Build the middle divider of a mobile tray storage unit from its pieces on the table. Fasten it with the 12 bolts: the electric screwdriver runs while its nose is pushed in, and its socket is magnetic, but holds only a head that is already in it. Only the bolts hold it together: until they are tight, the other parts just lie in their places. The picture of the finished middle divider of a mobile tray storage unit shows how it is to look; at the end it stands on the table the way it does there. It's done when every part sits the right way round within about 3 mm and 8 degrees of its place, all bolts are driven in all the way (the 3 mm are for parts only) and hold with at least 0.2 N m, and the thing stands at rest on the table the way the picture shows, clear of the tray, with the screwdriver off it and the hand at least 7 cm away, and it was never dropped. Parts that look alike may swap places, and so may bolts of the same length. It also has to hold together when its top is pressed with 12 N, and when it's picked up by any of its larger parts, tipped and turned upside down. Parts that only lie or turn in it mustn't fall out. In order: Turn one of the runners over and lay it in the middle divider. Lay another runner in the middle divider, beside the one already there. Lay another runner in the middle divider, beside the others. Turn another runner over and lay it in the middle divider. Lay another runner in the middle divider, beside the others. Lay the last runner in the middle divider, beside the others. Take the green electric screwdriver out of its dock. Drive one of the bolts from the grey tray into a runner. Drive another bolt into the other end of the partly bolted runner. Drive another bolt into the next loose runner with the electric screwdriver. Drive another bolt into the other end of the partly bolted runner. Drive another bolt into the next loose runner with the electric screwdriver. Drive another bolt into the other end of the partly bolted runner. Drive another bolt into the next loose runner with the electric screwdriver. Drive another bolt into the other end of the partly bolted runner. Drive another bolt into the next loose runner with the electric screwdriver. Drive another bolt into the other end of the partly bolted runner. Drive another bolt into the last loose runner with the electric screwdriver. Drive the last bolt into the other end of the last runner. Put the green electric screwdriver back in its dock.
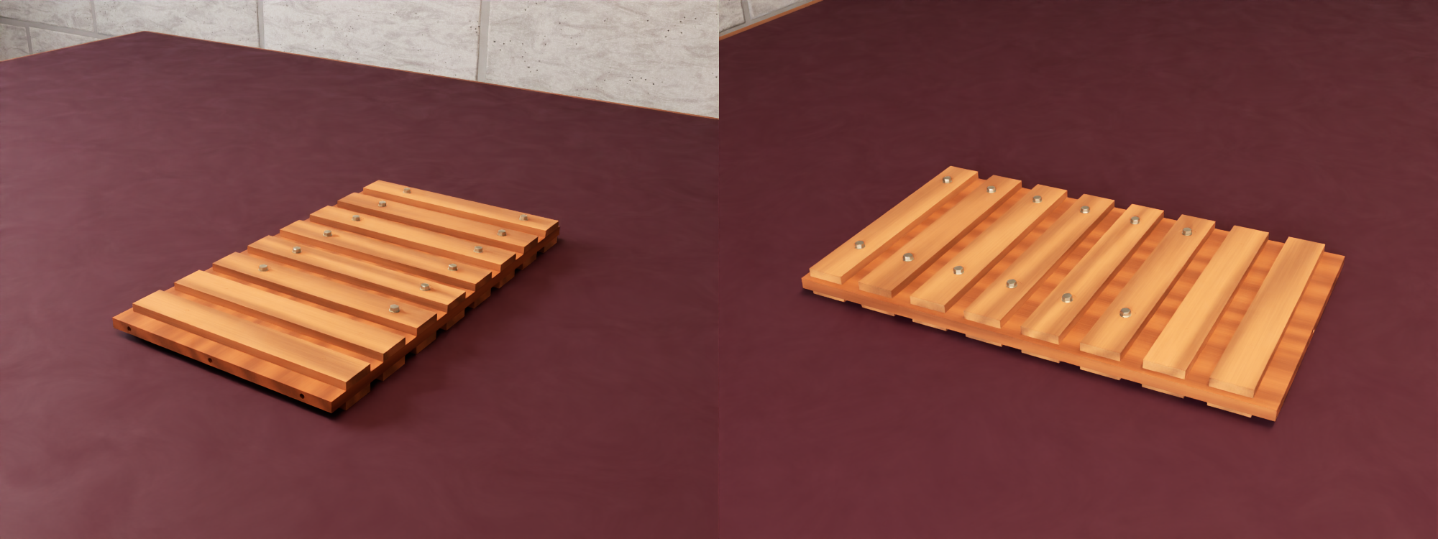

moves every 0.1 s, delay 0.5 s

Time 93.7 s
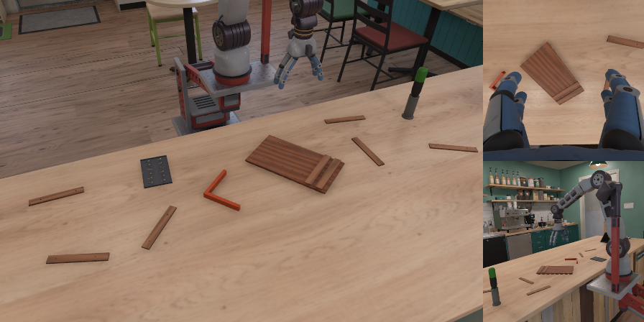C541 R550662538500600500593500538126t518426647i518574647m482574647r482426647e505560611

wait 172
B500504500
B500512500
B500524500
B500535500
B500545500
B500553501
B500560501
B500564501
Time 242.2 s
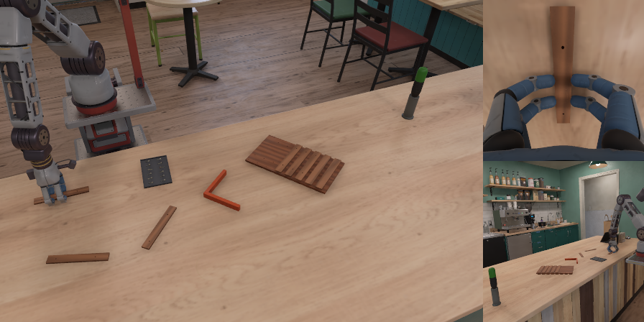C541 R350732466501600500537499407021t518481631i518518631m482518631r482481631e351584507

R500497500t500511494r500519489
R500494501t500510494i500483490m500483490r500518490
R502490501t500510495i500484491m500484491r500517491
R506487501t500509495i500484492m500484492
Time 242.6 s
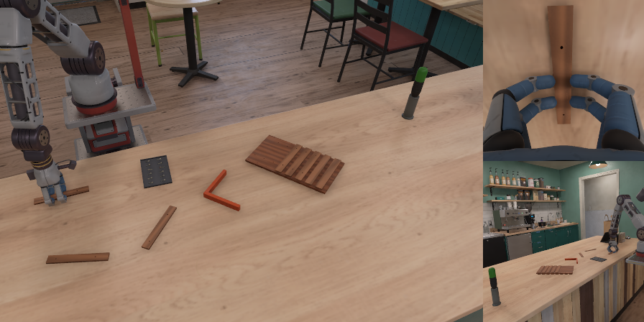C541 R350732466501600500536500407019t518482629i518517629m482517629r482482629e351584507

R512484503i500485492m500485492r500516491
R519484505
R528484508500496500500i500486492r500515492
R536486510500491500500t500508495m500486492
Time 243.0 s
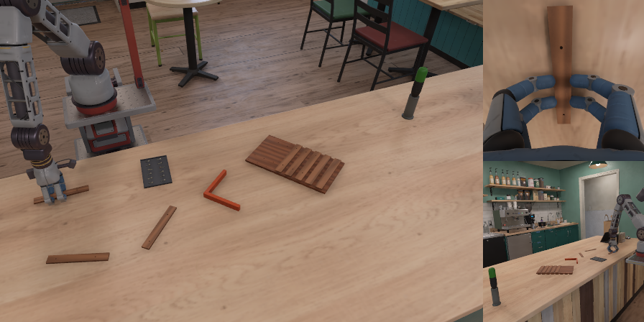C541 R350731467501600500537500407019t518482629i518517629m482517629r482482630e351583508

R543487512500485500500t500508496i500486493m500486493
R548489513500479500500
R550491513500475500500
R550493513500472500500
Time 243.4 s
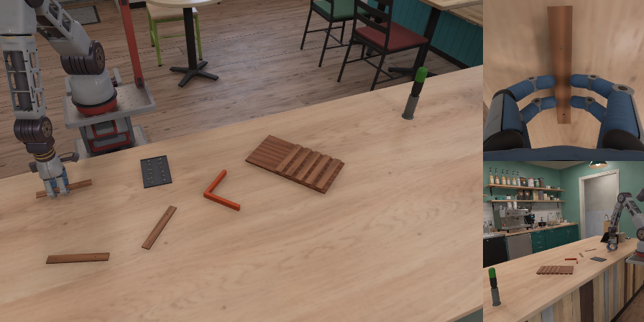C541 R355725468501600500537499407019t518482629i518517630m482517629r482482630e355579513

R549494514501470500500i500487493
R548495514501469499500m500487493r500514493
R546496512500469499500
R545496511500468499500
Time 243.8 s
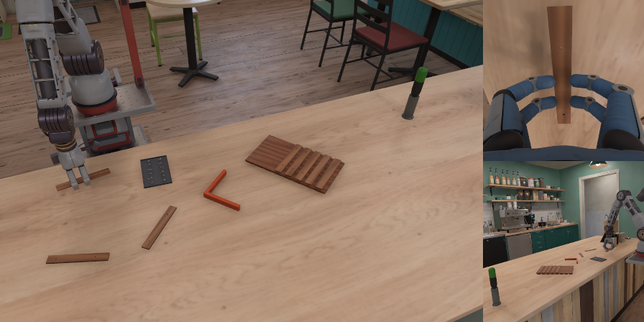C541 R373719473500600499555499417019t518482629i518517630m482517629r482482630e365575520

R543497512500468499500
R541497512500468500500t500507496
R540497511500469500500
R541498510501469500500
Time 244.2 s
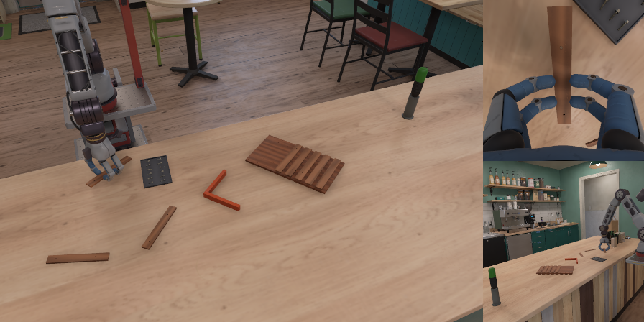C541 R394717479500600500585500447019t518482629i518517630m482517629r482482630e376573525

R540499511501468499500
R539499511500468499500
R538498510500468499500
R538499510500468500500
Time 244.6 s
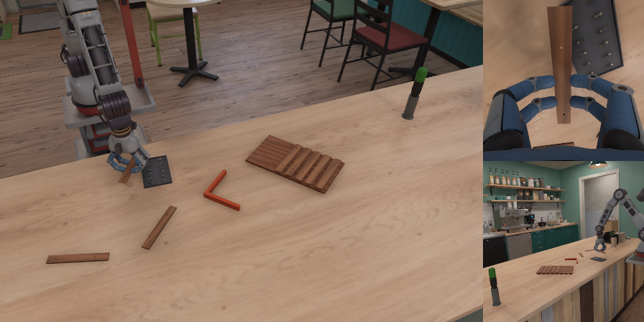C541 R412715484500600499600500492019t518482629i518517630m482517629r482482630e385574529

R538500510500469500500
R538500510500469499500
R538500510500468499500
R539499510500468500500m500487494
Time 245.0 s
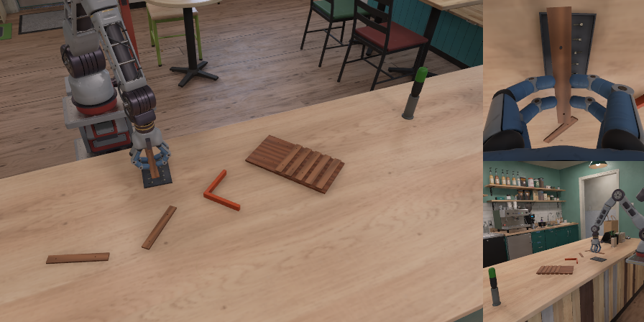C541 R429714489500600500593500538019t518482629i518516630m482517630r482482630e393575532

R539499510500468500500
R539500511500469500500
R540501512500469500500i500488493
R541501512501468500500
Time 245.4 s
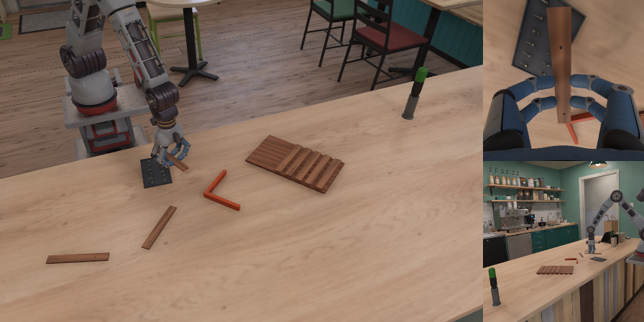C541 R445714493500600500565500576019t518482629i518516630m482517629r482482630e401578534

R542501511501468499500i500488494r500513493
R544501512500468499500m500488494
R546502513500468499500
R548502512500469500500
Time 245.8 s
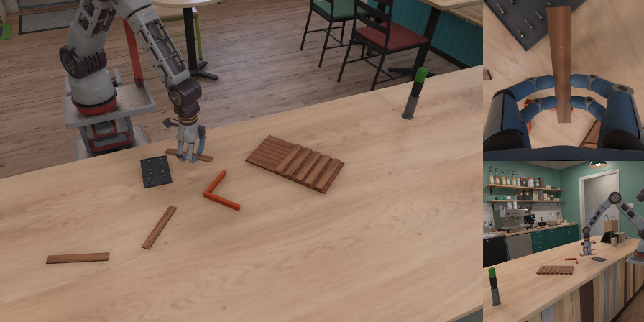C541 R461714498500600499524501597019t518482629i518516630m482517630r482482630e410582537

R549503512500470500500
R550503514500471499500
R550504514500473499500
R550505513500475500500i499489494
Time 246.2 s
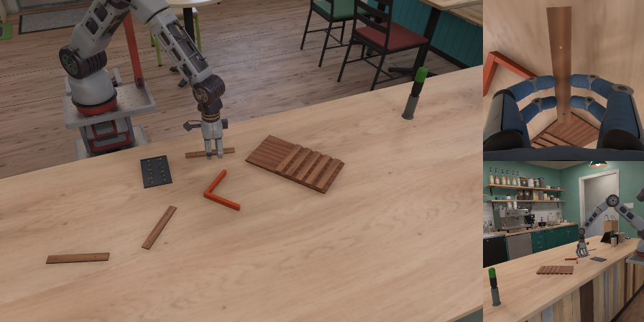C541 R479714503500600500477500597018t518482629i518516630m482517630r482482630e419588539

R549507512500480500500
R548507513500486499500
R544508513500492499500i499489494m499488494
R539509511i499489494m499488494
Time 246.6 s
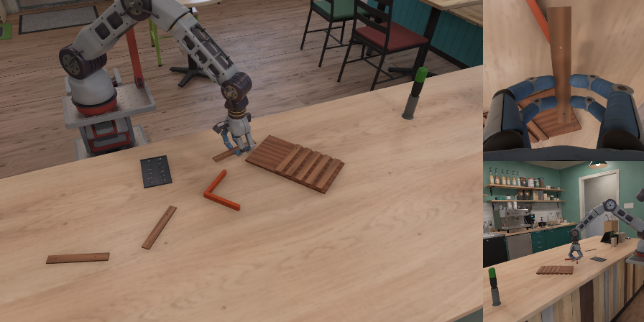C541 R500715508500600500437500577018t518482629i518516630m482517630r482482630e431598542

R531511508i499489494m499488494
R522512506i499489494m499488494
R515512504i499489494m499488494
R511511503i499489494m499488494
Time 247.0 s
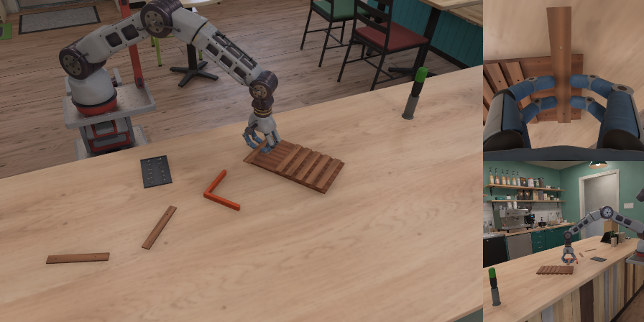C541 R521718514500600500417500555018t518482629i518516630m482517630r482482630e442613544

R506507501i499489494m499488494
R502503501i499489494m499488494
R500500500i499489494m499488494
Ri499489494m499488494
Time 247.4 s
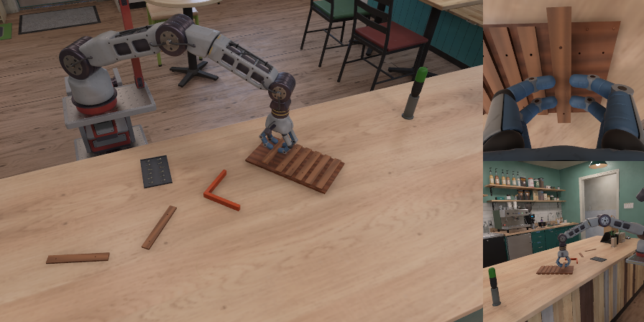C541 R534722518500600500415500553018t518482629i518516630m482517630r482482630e450629546

Ri499489494m499488494r499512493
Rt501506497i499489494m499488494r499512493
Ri499489494m499488494
Ri499489494m499488494
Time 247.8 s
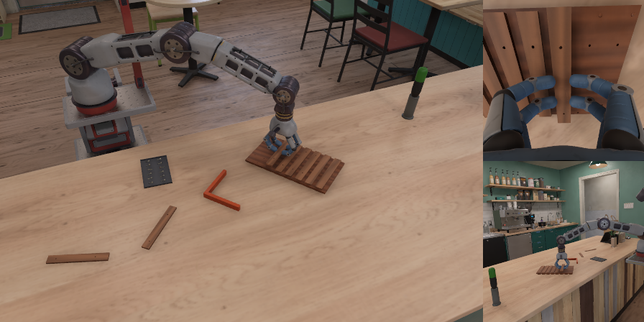C541 R537725519500600500415500553018t518482629i518516630m482517630r482482630e452634547

Ri499489494m499488494
Ri499489494m499488494
Ri499489494m499488494r499513494
Ri499489494m499488494r499512493
Ri499489494m499488494r499512493
Ri499489494m499489494r499512493
R500501500i499489494m499489494r499512493
R500502500500501500500i499489494m499489494r499512493
R500503499i499489494m499489494r499512493
R500503499i499489494m499489494r499512493
R500503500i499489494m499489494r499512493
R500503500i499489494m499489494r499512493
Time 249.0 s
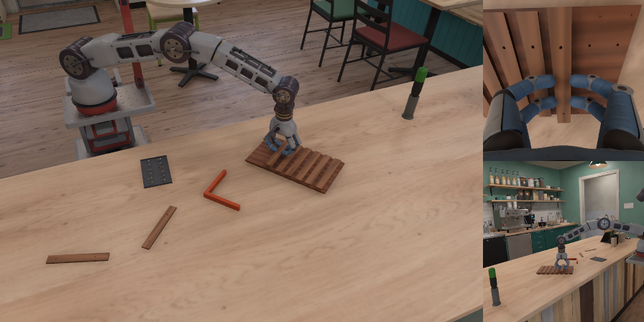C541 R537725518500600500415500553018t519482629i518516630m482516630r482482630e452634547

Ri499489494r499512493
R500502500i499489494r499512493
R500502500i499489494
R500503500
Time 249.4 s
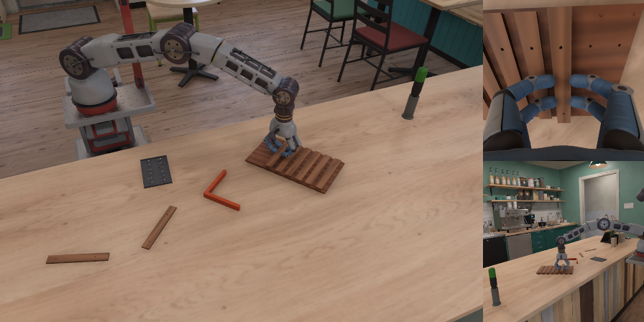C541 R537726518500600500416500554018t519482629i518516630m482516630r482482630e452635546

R500502500
hold
R500501500
R500502500
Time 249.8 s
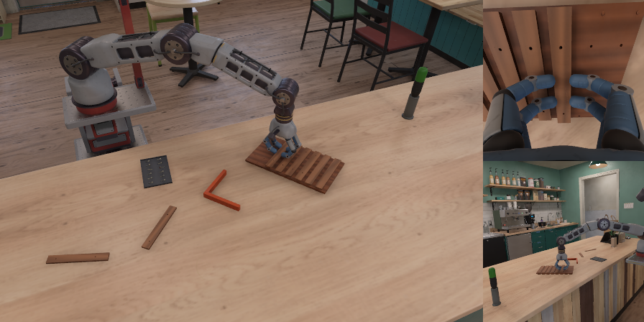C541 R537727518500600500416500554018t519482629i518516630m482516630r482482630e452635546

R500502500
R500500500
hold
hold
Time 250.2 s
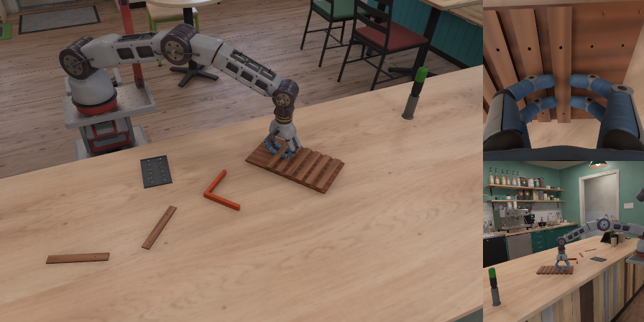C541 R537728518500600500416500554018t519482629i518516630m482516630r482482630e452635546

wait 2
Rm500488493
hold
Rt500504498i500493496m500493496r500508496
R500501500t500501500i500499500m500499500r500502500
R500502500t500499500i500500501m500500501r500500501
Rt500499500i500499500m500499500r500499500
R501501499t500499500i500500499m500500499r500499500
Rr500499500
R501501500r500500501
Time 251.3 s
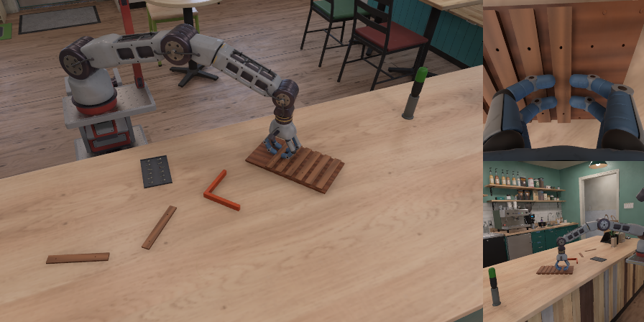C541 R537728518500600500416500554018t519482629i518516630m482516630r482482630e452636546

R501501501t500500501i500499500m500499500r500500501
R500501501
R499501501
hold
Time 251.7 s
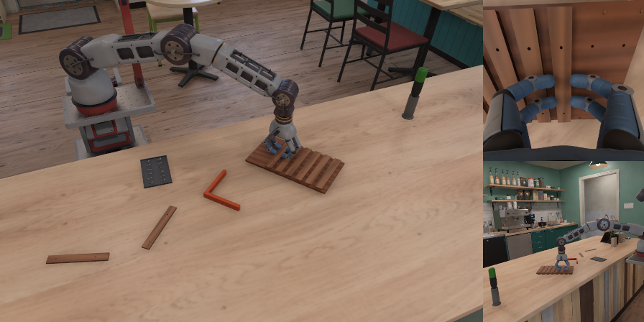C541 R537728518500600500416500554019t519481629i518517630m482517630r482482630e452636546

R499501501
R499501500
R499501499i500501500m500501500
Rm500501500
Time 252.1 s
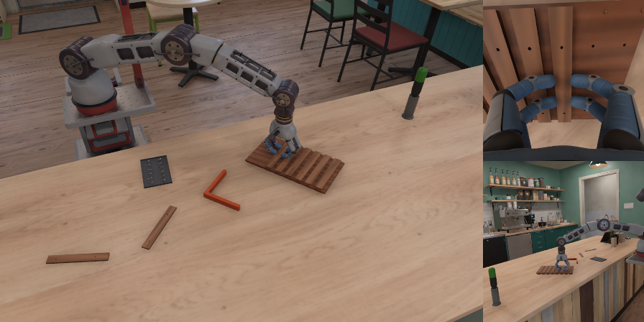C541 R537728518501600500416501554019t519482629i518517630m482517630r482482630e452636546

R500502499
R501501499
R501501499
R501501500
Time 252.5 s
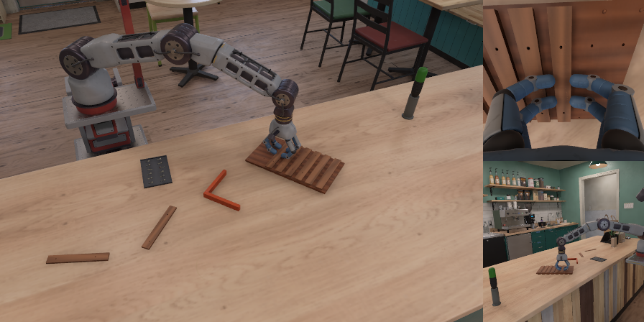C541 R537728518501600500416500554019t519481630i518517630m482517630r482482630e452635546

R500502501
hold
hold
Rt500500501
hold
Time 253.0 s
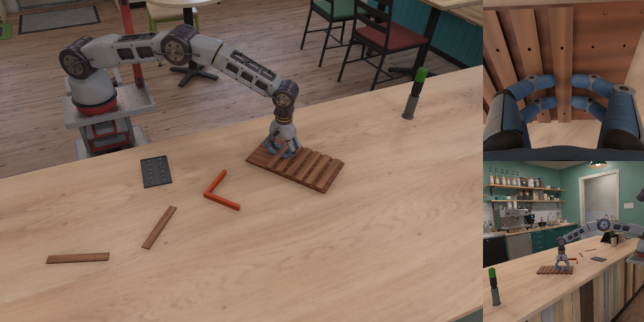C541 R537728518500600500416500554020t519482629i518518630m482518630r482482630e452636546

hold
hold
hold
R500500500
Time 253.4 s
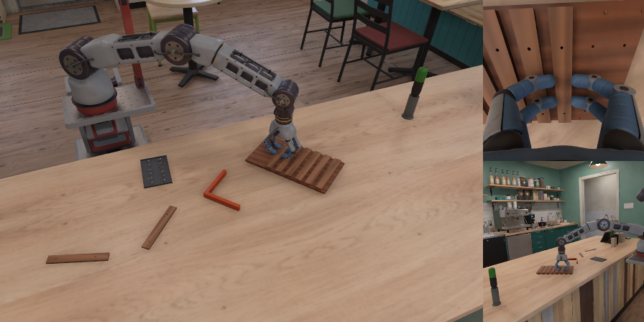C541 R537729518501600500416501554020t519482629i518518630m482518630r482482630e452636546

R500499500t500497500i500503500m500503500r500497500
hold
Rr500497501
Rt500499501
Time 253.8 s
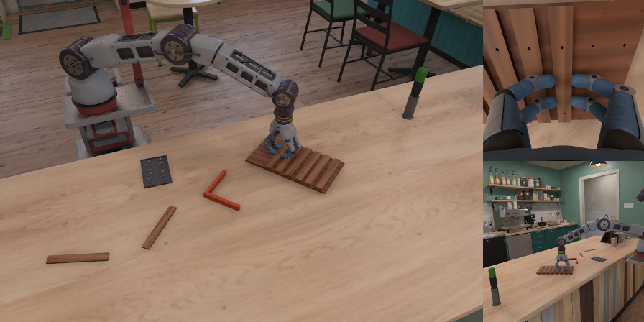C541 R537728518501600500416501554020t519482630i518518630m482518630r482482630e452636546

hold
R500498500
R500496500
R500493500r500499500
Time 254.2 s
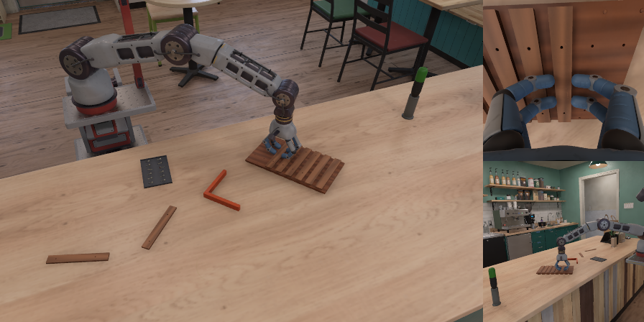C541 R537728518500600500416500554024t519480630i518520630m482520630r482481630e452636546

R500492500
R500491500
R500492500
R500494500
R500496500
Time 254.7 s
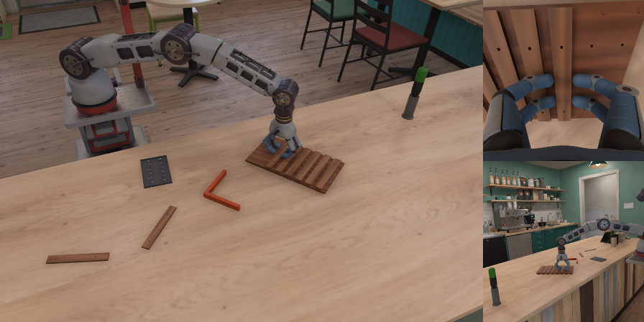C541 R537727518500600500416500554026t519479631i518521630m482521630r482479631e452635546

hold
hold
hold
hold
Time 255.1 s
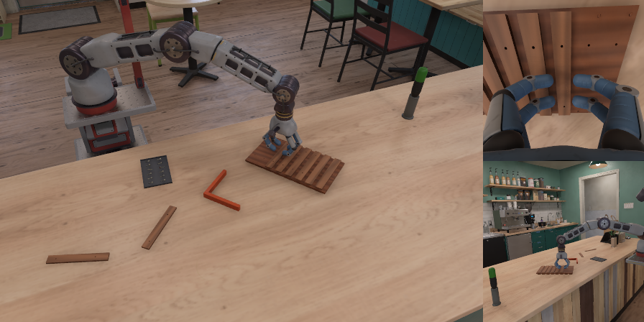C541 R537724518500600500416500554026t519479631i518521630m482521630r482479631e452633547

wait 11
R498498499500501500500t500497500i500503501m500503501r500497500
R495494496500503500500t500494500i500506501m500506501r500494500
R491490492501507500500t500491500i500509500m500509500r500491500
R484489486501511500500t500489503i500511503m500511503r500489503
R476488480501515500500i500510504m500509504r500491504
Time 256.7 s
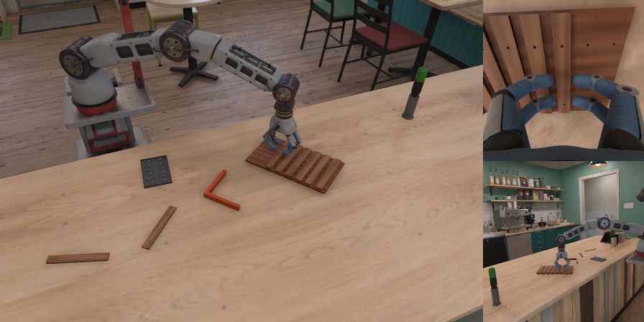C541 R537723518500600500416500554026t519479631i518521630m482521630r482479631e452633547

R469489474502520499500i500506504m500506504r500494504
R464491470503525500500
R462491468504529500500
R462492468504531501500
